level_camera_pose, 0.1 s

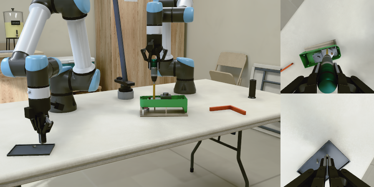R -363 405 1106, 0 100 0, 75 0 -67, 2. L 68 197 1553, 0 100 0, -97 0 24, 33. Camera 452, 0 21 98, 100 0 0
R409601526500600500575500433002 L517549638500600500403500524033

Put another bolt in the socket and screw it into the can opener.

R413597533511599511576500435000 L517549638500600500403500524023
